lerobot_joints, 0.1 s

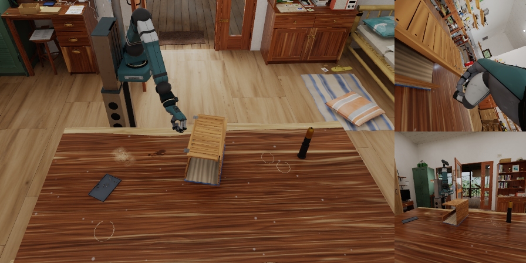R joints 61 34 110 -20 -26, 362 -555 222, -6 -44 -89, 74 -62 25, 0, tips 17 39 106, 19 52 108, 6 43 72. Torso joints 666. Base. Camera 491 -1656 1282, -2 72 -69, 100 4 1
{"j1.pos": 61.3, "j2.pos": 34.0, "j3.pos": 109.8, "j4.pos": -19.6, "j5.pos": -26.5, "grip.pos": 0, "thumb_x.pos": 17.5, "thumb_y.pos": 39.2, "thumb_z.pos": 106.0, "index_x.pos": 19.0, "index_y.pos": 52.3, "index_z.pos": 108.1, "middle_x.pos": 6.2, "middle_y.pos": 43.2, "middle_z.pos": 71.7, "t1.pos": 666.1, "forward.pos": 0.0, "left.pos": 0.0, "turn_left.pos": 0.0}

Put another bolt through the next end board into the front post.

{"j1.pos": 59.9, "j2.pos": 34.5, "j3.pos": 109.7, "j4.pos": -23.2, "j5.pos": -33.8, "grip.pos": 0, "thumb_x.pos": 17.6, "thumb_y.pos": 39.4, "thumb_z.pos": 105.0, "index_x.pos": 19.0, "index_y.pos": 51.5, "index_z.pos": 107.7, "middle_x.pos": 6.2, "middle_y.pos": 43.3, "middle_z.pos": 72.0, "t1.pos": 666.1, "forward.pos": 0.0, "left.pos": 0.0, "turn_left.pos": 0.0}
